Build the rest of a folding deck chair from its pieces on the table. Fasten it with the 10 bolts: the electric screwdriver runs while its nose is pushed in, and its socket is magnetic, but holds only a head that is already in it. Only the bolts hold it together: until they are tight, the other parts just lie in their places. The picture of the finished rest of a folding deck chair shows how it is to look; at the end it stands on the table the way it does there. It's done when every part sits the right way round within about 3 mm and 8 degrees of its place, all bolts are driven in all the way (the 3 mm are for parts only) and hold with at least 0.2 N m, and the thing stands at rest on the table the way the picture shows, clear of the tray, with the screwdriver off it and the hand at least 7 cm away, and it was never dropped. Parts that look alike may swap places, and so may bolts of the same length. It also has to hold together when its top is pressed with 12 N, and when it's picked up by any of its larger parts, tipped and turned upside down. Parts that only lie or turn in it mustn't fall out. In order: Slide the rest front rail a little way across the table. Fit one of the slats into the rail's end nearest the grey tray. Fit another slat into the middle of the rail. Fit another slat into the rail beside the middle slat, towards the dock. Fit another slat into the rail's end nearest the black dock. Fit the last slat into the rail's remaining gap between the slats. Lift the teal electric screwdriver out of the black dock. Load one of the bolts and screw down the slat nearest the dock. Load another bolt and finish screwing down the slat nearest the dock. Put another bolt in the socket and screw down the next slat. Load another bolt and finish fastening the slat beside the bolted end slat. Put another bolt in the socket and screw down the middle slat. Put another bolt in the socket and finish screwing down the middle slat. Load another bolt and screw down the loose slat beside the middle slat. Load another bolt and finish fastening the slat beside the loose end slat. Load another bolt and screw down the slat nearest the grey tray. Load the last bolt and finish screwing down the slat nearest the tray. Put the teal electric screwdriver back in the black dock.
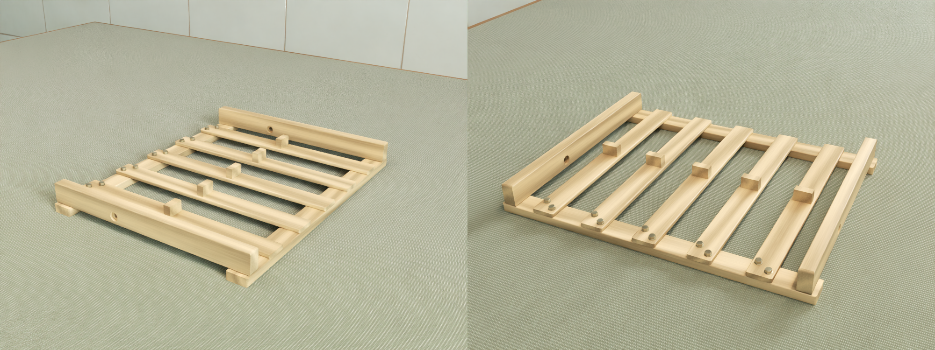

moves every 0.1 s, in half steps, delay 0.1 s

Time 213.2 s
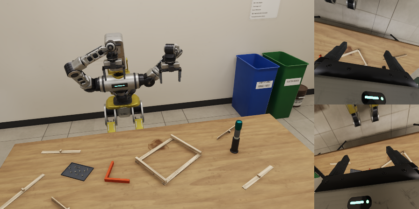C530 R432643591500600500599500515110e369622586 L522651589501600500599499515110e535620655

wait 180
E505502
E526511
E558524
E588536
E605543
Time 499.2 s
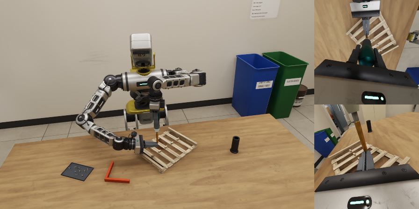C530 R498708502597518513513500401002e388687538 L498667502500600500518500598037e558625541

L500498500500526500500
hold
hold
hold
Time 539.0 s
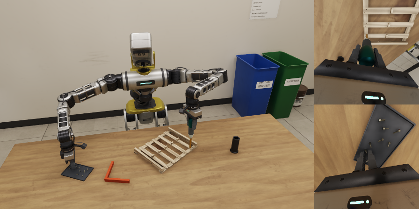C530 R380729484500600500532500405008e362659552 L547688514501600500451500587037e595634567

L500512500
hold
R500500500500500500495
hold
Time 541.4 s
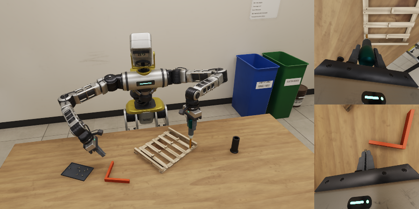C530 R426714491549587507523495403002e363659550 L547689514501600500451500587037e595634567

R614490517509504456500
R612490515509504456500e516528484
R610490515511504456500 L500510500
R610490517511504456500
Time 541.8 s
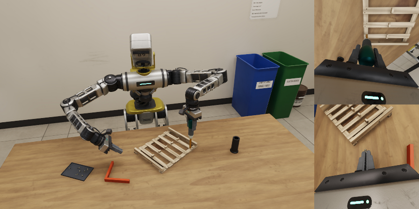C530 R450712495575566511519495402002e367665547 L547690514501600500451500587037e595634567

R610490517511504456500
R610490515509504456500
R608490515511504456500 L500510500
R606490515509502464500
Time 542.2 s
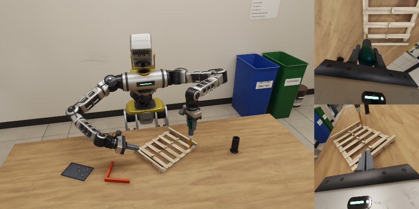C530 R474710498592537513515498401002e374676543 L547690514501600500451500587037e595634567

R600492515507502472500
R586494514504502482500e548532485
R566498512502500492500
R540498507500500496500 L500510500
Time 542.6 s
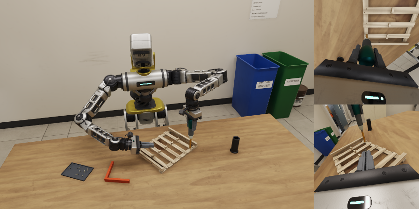C530 R495708502597519514514500401002e385687540 L547690514501600500451500587037e595634567

R516500502
R504500500500500500500
hold
L500510500
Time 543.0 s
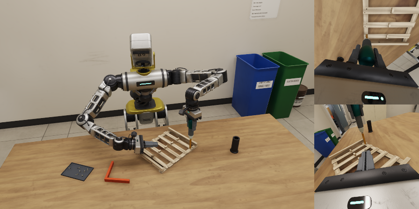C530 R498708502597518514514500401002e388688539 L547690514501600500451500587037e595634567

hold
hold
hold
hold
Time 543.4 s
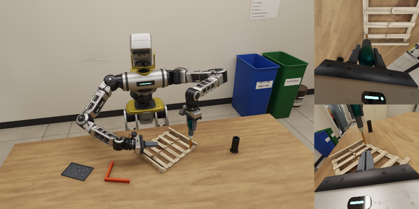C530 R498708502597518514514500401002e388688539 L547690514501600500451500587037e595634567

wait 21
L500506500
L498502500
L490502504496500494500
L476504509492500482500
L464506515487500472500
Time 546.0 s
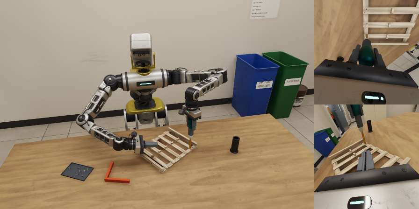C530 R498708502597518514514500401002e388688539 L546689514503600499451502587037e594634567

L455510519485500468500
L455514521485500466500e447472451
L457516519485502468500
L466510515489500476500
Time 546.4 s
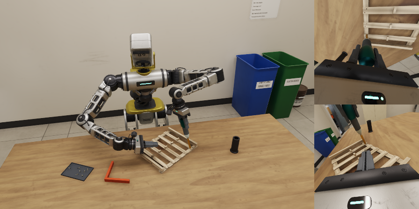C530 R498708502597518514514500401002e388688539 L538690518524597490453520586037e585628558

L478500509492500484500
L488486504
L494470500500502498500
L496452494506508504500
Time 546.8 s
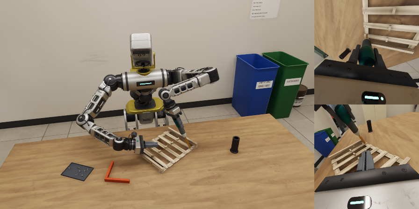C530 R498708502597518514514500401002e388688539 L532691520540590483458534584037e577625552

L494436486514518512500
L489424480518524518500
L481414473517526520500
L469418471517526520500e488478502
